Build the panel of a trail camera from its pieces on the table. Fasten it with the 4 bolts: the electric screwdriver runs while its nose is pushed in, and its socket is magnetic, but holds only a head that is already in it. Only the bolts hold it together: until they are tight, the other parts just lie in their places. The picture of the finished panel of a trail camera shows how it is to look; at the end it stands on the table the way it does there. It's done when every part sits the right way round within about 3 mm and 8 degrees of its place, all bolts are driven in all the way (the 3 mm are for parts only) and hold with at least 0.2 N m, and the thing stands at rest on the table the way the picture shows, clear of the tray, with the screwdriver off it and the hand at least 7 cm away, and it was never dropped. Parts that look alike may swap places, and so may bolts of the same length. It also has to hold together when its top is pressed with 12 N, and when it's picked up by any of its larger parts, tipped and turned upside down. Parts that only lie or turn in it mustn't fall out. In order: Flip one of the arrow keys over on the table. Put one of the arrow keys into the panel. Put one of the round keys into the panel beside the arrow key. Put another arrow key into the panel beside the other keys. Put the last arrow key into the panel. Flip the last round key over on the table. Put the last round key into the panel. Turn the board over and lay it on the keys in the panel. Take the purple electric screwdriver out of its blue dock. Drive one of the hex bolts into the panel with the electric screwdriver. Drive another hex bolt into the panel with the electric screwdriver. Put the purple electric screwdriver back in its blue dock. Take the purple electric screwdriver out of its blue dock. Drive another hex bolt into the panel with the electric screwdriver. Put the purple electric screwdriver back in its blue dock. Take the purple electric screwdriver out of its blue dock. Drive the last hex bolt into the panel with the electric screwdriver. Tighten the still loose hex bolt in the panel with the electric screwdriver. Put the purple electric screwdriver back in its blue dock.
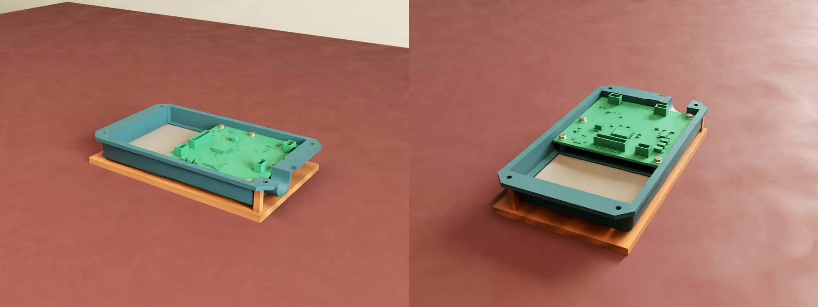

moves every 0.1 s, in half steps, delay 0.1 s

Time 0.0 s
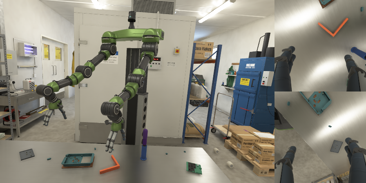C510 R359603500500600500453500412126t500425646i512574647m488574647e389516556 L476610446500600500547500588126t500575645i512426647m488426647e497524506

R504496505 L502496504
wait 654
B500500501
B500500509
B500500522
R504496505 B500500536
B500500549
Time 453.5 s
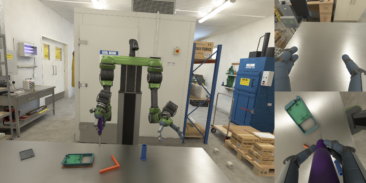C510 R436610493501600500534500594019t500483644i512517646m488520646e433614572 L556604460519560422402514487118t500568645i512433646m488433647e545614577

R368512499500526503500
R367512498502526501500
R365512497500526503500
R365508497499524502500
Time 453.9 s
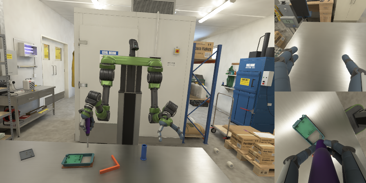C510 R414613493501600500547499588019t500483644i512517646m488520646e428614573 L556604460519560422402514487118t500568645i512433646m488433647e545614577

R367508498499524502500
R368504499499524502500
R368506499499526502500
R368506499499526502500
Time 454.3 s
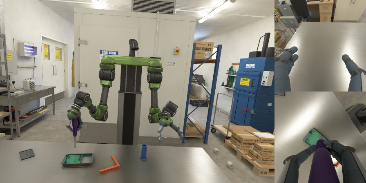C510 R390615492501600500560500580019t500483644i512517646m488520646e422613570 L556604460519560422402514487118t500568645i512433646m488433647e545614577

R368508496499526502500
R368510496502526501500
R370510497502526501500
R370510497500526503500
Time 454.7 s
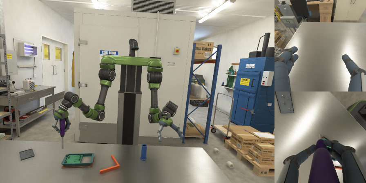C510 R368617491501600500572499570019t500483644i512517646m488520646e414610565 L556604460519560422402514487118t500568645i512433646m488433647e545614577

R371508496499524502500
R370510493499524502500
R372510491499524502500
R370510493499526502500
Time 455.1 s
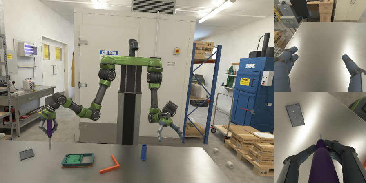C510 R350619490501600500579499561019t500483644i512517646m488520646e407608561 L556604460519560422402514487118t500568645i512433646m488433647e545614577

R369508495499526502500
R371508496499526502500
R375508497499524502500
R388506496500522503500
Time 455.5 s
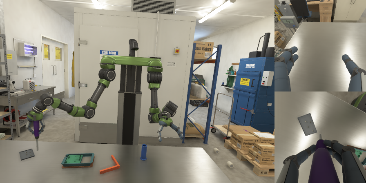C510 R328621488501600500588499548019t500483644i512517646m488520646e397602556 L556604460519560422402514487118t500568645i512433646m488433647e545614577

R402504497500518503500
R428502496499514502500
R451500498499510502500
R474498498
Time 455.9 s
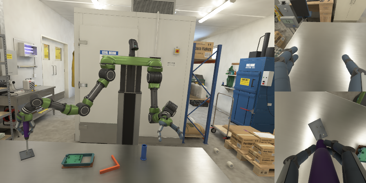C510 R312623487501600500592499539019t500483644i512517646m488520646e387595552 L556604460519560422402514487118t500568645i512433646m488433647e545614577

hold
hold
R502494501
hold
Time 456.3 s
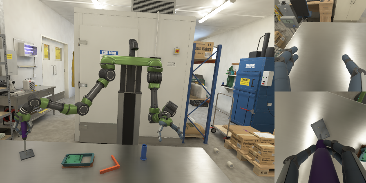C510 R310623487500600500593500538019t500483644i512517646m488520646e385594551 L556604460519560422402514487118t500568645i512433646m488433647e545614577

hold
hold
hold
hold
hold
hold
hold
hold
hold
hold
hold
hold
hold
hold
hold
hold
hold
hold
hold
hold
hold
hold
hold
hold
hold
hold
hold
hold
hold
hold
Rt500526487
hold
hold
hold
hold
hold
hold
hold
hold
hold
hold
hold
hold
hold
hold
hold
hold
hold
hold
hold
Ri500476488
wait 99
R502498504
R502504507
R503514512
R502524517
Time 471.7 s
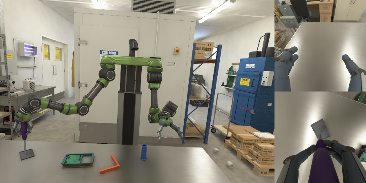C510 R310624487500600500593500538018t500483644i512517646m488519646e386594551 L556604460519560422402514487118t500568645i512433646m488433647e545614577

R502526517
R502524514
R503518510
R504514508
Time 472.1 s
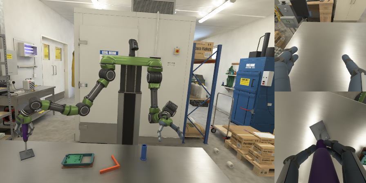C510 R310629490500600500593500538018t500483644i512517646m488519646e387596553 L556604460519560422402514487118t500568645i512433646m488433647e545614577

R504508505
hold
R502498501
hold
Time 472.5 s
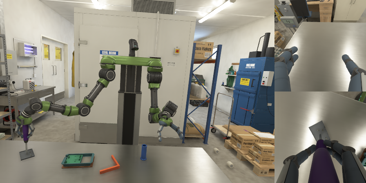C510 R310630490500600500593500538018t500483644i512517646m488519646e387596554 L556604460519560422402514487118t500568645i512433646m488433647e545614577

hold
Rm500475490
hold
R503498502
Ri500476489
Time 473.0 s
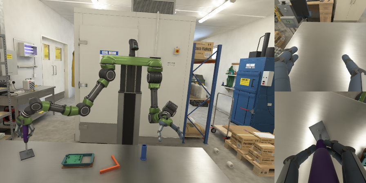C510 R310630490500600500593500538018t500483644i512517646m488519646e387596554 L556604460519560422402514487118t500568645i512433646m488433647e545614577

hold
R503498500499502502500
R506498495499512502500
R510498487500526500500
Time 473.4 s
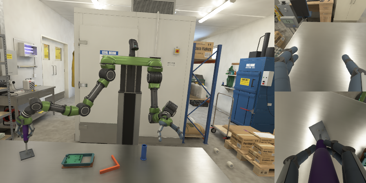C510 R310630490500600500593500537018t500483644i512517646m488519646e387596554 L556604460519560422402514487118t500568645i512433646m488433647e545614577

R512498481500546500500
R513498480500564500500
R513496480500578500500
R514496478500584500500
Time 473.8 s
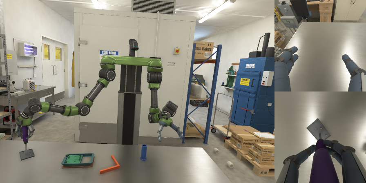C510 R312630487500600500599500512018t500483644i512517646m488519646e388595551 L556604460519560422402514487118t500568645i512433646m488433647e545614577

R514496478500588500500
R514496478499588502500m500475489
R514496478499586502500
R514496478500582500500
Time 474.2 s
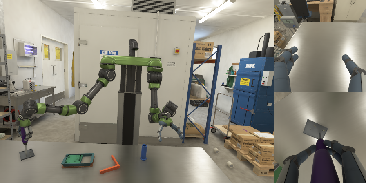C510 R314630483500600500591500458018t500483644i512517646m488519646e385587541 L556604460519560422402514487118t500568645i512433646m488433647e545614577

R506496479500568500500
R498496479500550500500
R493496482500530500500
R494496488
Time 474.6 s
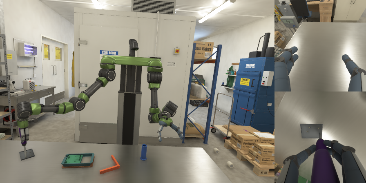C510 R315630479500600500574500433018t500483644i512517646m488519646e383580536 L556604460519560422402514487118t500568645i512433646m488433647e545614577

R498494496
R502492501
R504488505
R504484505
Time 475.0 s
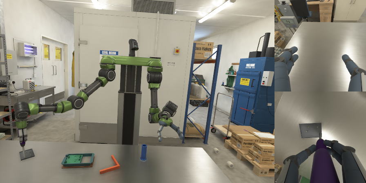C510 R314630478500600500571500430018t500483644i512517646m488519646e381576533 L556604460519560422402514487118t500568645i512433646m488433647e545614577

R499476502
R494468498
R492468494
R494472495
